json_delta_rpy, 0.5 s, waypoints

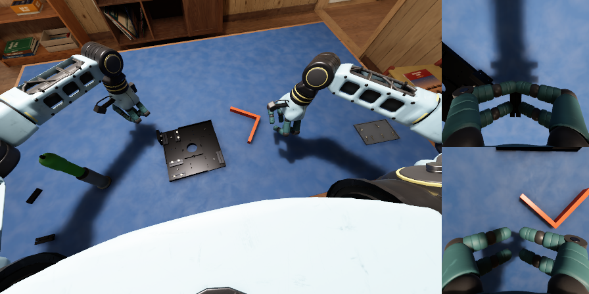R 384 -272 865, -2 21 -98, 100 9 0, 10, tips 19 -13 109, 19 13 109, -19 13 109, -19 -13 109. L 536 206 855, -9 8 -99, 68 73 0, 0, tips 19 6 108, 19 -5 108, -19 -11 109, -19 12 109. Base. Camera 114 -15 1361, 43 -10 -90, -22 -97 0

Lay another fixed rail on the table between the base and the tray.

{"right": {"position": {"x": 0.4, "y": -0.3, "z": -0.3}, "thumb": {"thumb_x": 0.0, "thumb_y": 0.4, "thumb_z": -0.3}, "index": {"index_x": 0.0, "index_y": -0.1, "index_z": 0.1}, "middle": {"middle_x": 0.0, "middle_y": 0.4, "middle_z": 0.2}, "ring": {"ring_x": 0.0, "ring_y": -0.3, "ring_z": 0.2}}, "left": {"position": {"x": 0.5, "y": -0.1, "z": -0.1}, "rotation": {"roll": -0.1, "pitch": 0.0, "yaw": 0.0}, "thumb": {"thumb_x": 0.0, "thumb_y": -5.8, "thumb_z": -4.0}, "index": {"index_x": 0.0, "index_y": 8.9, "index_z": -7.0}, "middle": {"middle_x": 0.0, "middle_y": 12.0, "middle_z": -8.7}, "ring": {"ring_x": 0.0, "ring_y": -11.7, "ring_z": -8.4}}, "base": {"forward": 0.9, "left": -139.1, "turn_left": -0.1}}
